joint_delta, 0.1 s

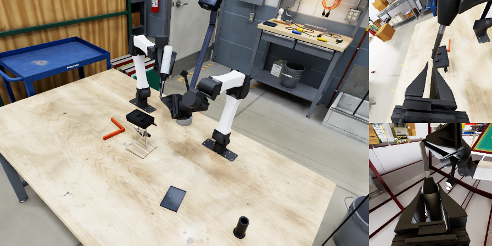R joints 70 -19 107 -10 113 -16, 269 60 423, 67 73 18, -70 69 -19, 36. L joints 4 -12 95 62 33 93, 325 115 350, 26 -86 -44, -84 3 -54, 11. Camera 1019 725 921, -65 -46 -60, -63 77 9

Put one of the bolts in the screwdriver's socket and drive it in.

R484498474565483512490 L470522474553497398501
